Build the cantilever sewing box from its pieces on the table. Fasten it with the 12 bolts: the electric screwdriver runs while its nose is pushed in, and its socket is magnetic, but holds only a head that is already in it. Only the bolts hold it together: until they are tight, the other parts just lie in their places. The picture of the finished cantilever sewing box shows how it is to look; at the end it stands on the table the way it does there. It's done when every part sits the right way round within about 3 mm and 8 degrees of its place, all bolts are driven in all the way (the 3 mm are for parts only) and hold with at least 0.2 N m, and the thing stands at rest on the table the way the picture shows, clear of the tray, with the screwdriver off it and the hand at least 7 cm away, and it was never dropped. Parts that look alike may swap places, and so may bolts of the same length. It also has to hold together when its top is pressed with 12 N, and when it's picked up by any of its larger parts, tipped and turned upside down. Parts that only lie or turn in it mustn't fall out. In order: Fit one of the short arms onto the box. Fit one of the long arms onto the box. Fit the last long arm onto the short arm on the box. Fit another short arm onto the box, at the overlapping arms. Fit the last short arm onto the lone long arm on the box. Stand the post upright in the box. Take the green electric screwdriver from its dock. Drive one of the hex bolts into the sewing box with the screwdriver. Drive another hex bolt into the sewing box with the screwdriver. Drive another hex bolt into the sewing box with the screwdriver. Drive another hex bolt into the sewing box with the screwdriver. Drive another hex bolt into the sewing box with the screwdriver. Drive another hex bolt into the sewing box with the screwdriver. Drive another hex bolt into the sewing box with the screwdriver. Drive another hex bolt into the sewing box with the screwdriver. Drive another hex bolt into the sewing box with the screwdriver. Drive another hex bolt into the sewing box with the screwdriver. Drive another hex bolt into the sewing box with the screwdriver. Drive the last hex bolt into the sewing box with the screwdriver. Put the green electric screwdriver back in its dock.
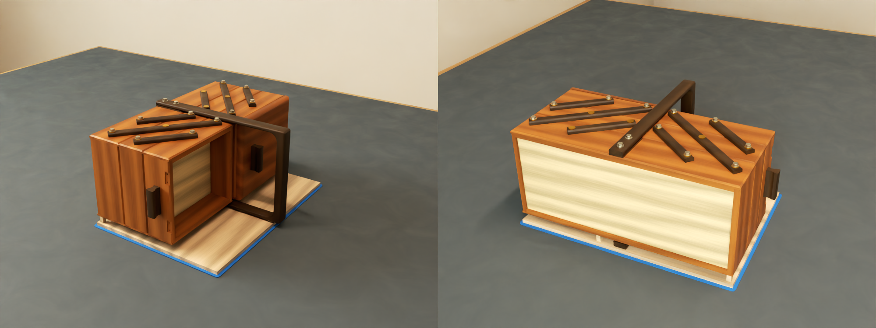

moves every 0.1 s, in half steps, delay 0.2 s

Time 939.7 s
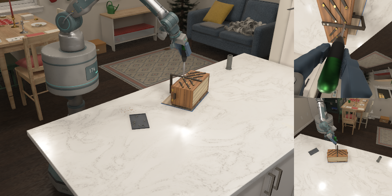C528 R551655683536584541425500566036e454546683

R497500500
R497500500
hold
hold
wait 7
R497496500
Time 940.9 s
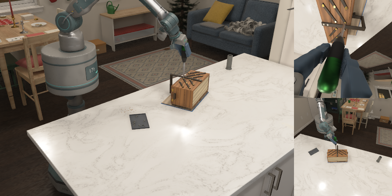C528 R551655683536584541425500566036e454546683

R497492500
R497488500
R496488502
R495492504
R496498502
R499500502
R498502499
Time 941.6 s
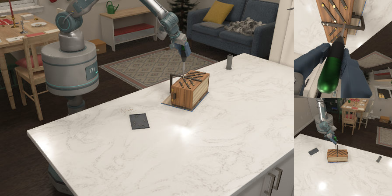C528 R551655684536584541425500566036e454546683

hold
hold
R497498500
hold
hold
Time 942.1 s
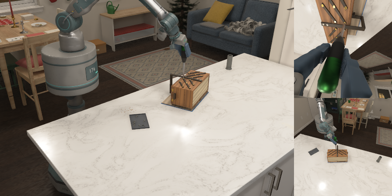C528 R551656683536584541425500566036e454546683

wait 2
R497498500
R497504500
R497508500
R497508500
R497508500
R497510500
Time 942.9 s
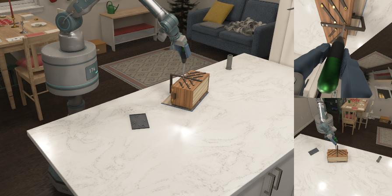C528 R551657683536584540425500566036e455547683

hold
hold
hold
R497506500
hold
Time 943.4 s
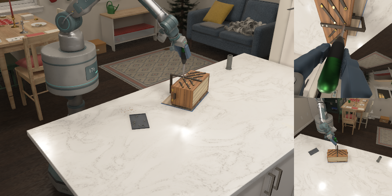C528 R551658683536584541425501566036e455547683

hold
hold
R496506502499500502500
hold
hold
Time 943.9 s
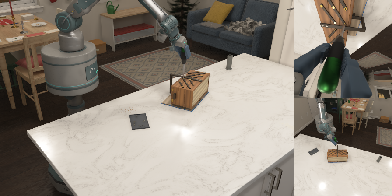C528 R551658683536584541425500566036e455548683

R497506500
hold
hold
hold
hold
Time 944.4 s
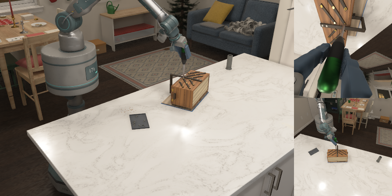C528 R551658683536584541425500566036e455548683

R497506500
hold
hold
R496506502
hold
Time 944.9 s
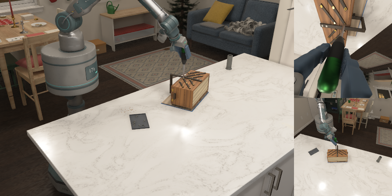C528 R551658683536584541425500566036e456548683

hold
R497506500
hold
hold
hold
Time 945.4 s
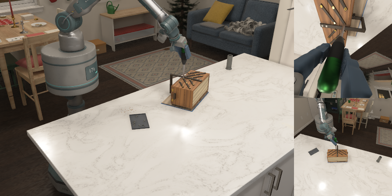C528 R551659684536584540425500566036e456548683

R494506501
hold
R497506500
R497506500
hold
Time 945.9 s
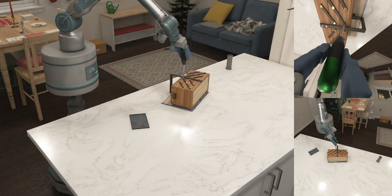C528 R551659683536584540425501566036e456548683

hold
hold
R497508500
hold
hold
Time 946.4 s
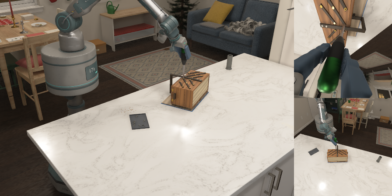C528 R551659683536584540425500566036e456548683

hold
hold
hold
R494506501500500500500
hold
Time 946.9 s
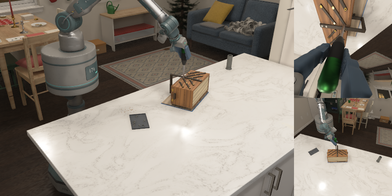C528 R551659684536584541424501565036e456548683

hold
R497506500
hold
hold
hold
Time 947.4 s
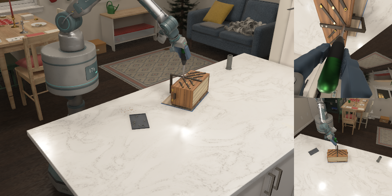C528 R551659683536584541425501566036e456548683

hold
hold
R497506500498500503500
R497506500494500505500
R496506499492500507500
R492504497492500507500
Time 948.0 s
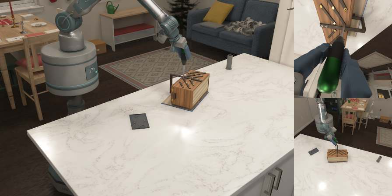C528 R551659684535584540424500565036e456548683

R491506496491500508500
R491506496487502511500
hold
hold
R492506494498500503500
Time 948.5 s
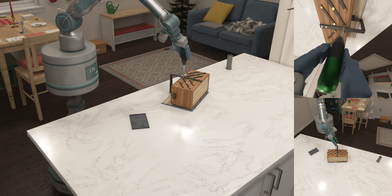C528 R552659684532587537424501565036e456548685

R492506494499500502500
hold
hold
hold
hold
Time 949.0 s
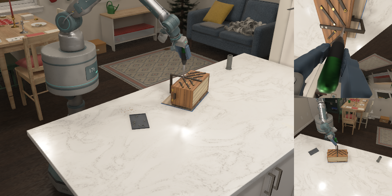C528 R551659684533587538424501565036e456548684

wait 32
R492502497
R492496497
R494492495
R495488496
R492480497
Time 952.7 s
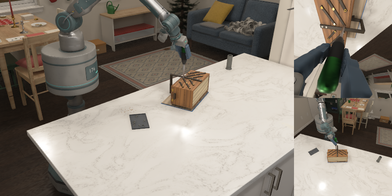C528 R551658684533587537424501565036e456548684

R489460492
R478448479
R463456456500502500500
R447478434
R433496419500504500500
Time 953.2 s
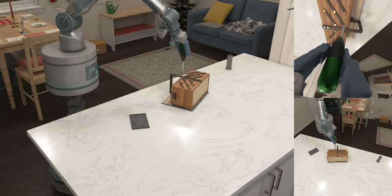C528 R548651680532588536425501566036e451543684

R427506417500506500500
R427510417500506500500
R430512416500506500500
R430516416499504502500
R430520416499506502500
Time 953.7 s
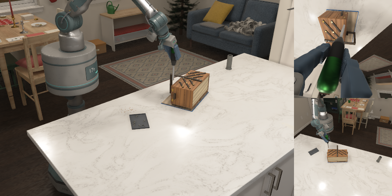C528 R531653659534587535428500569036e443539674

R432522418
R430524419497506500500
R431526422497506500500
R431528425500506500500
R431530425500506500500
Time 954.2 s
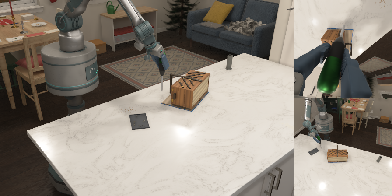C528 R514659637535588533431500572036e436540662

R434532424497506500500
R436536425497506500500
R439540428499506502500
R440548429500506500500
R446554438
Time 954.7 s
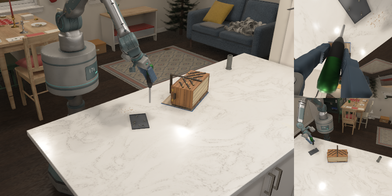C528 R498669618537587532435500576036e430546649

R455560452497504500500
R469560468
R482554484
R492540494
R497518500
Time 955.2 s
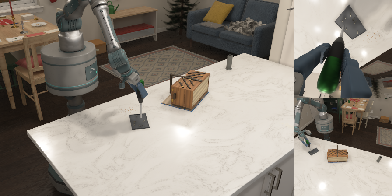C528 R488685606537588531437500578036e428556638

hold
hold
hold
hold
hold
hold
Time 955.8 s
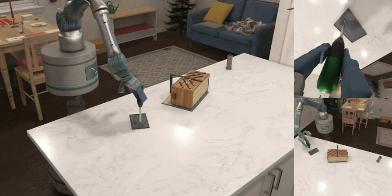C528 R488688606537588530437500578036e429558637

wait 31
R499496502
R506502499
R511506495
R514510495
R512512497
R507512500
R502508501
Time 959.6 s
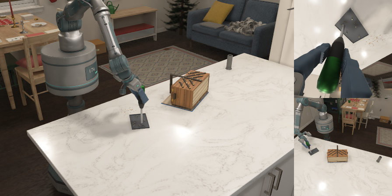C528 R490690605537588531437500577036e431562636

R498504503
hold
hold
hold
hold
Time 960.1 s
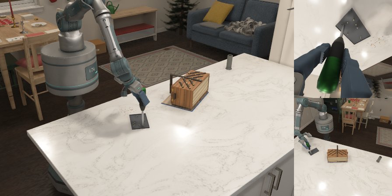C528 R491692605537588530437500578036e431563636

hold
R498498503500496500500
R498498506500488500500
R497498508500476500500
R496498509500464500500
R492498507500456500500
R492498504500450500500
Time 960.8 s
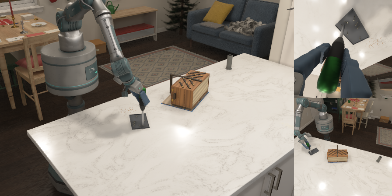C528 R491692605534588534428500570036e432565635

R492498504500448500500
R494498505500446500500
R495498504500448500500
R495498504500448500500
R496498502500452500500
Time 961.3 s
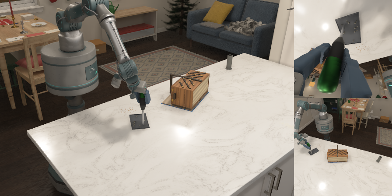C528 R489692606515588546405500532036e437574634

R496498502500458500500
R496498502501468498500
hold
hold
R498498503498500499500
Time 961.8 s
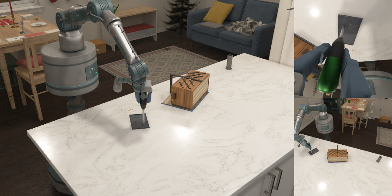C528 R488692605498587549400500496036e440580634

hold
hold
hold
hold
R500498503
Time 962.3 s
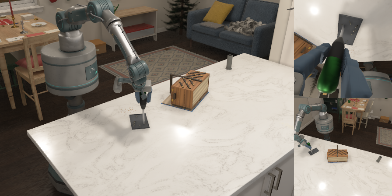C528 R488692605498588548400500496036e440579634

hold
hold
R499498502500500500500
hold
hold
hold
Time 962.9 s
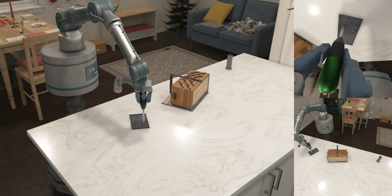C528 R488692605498587548400500496036e441580634

hold
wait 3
R500490503500504500500
R502478504499508502500
R504474505500520503500
R506476505502532507500
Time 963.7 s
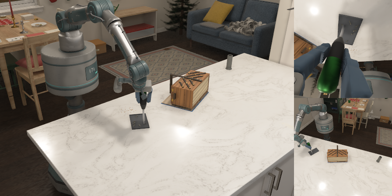C528 R488691605499587548400499499036e440579634

R509486502506544509500
R512490497506552509500
R515492493507558510500
R514490491509562512500
R514490488511562513500
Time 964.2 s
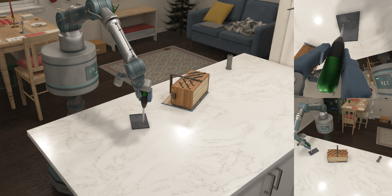C528 R491688605511586550407491536036e438576634

R512492484511562513500
R508494479512560511500
R505496476513560512500
R503498475516560512500
R500498473516560512500
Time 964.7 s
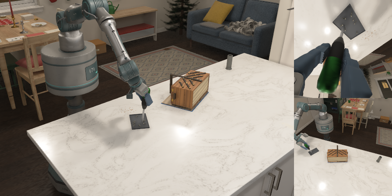C528 R494688600528583548441475577036e434575631

R497498470517560510500
R492500470519560511500
R488502466519560511500
R485504467522558511500
R482504467522558511500
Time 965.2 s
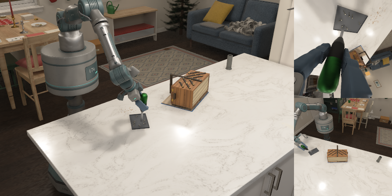C528 R494689592543580543491457590036e428576627

R478508469525558511500
R475510469525558511500
R471512472526556512500
R470514473527556510500
R468516476529556511500
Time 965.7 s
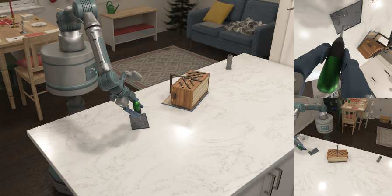C528 R489692583555576535538440570036e422578623

R463518480530554510500
R460516483530554510500
R456518485532554511500
R457518491532552511500
R456520495533552512500
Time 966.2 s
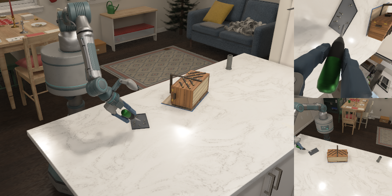C528 R480698578563573527568432525036e415579620

R456520500535552510500
R456520502535552510500
R455520507536550509500
R457522511537550510500
R459522515539550511500
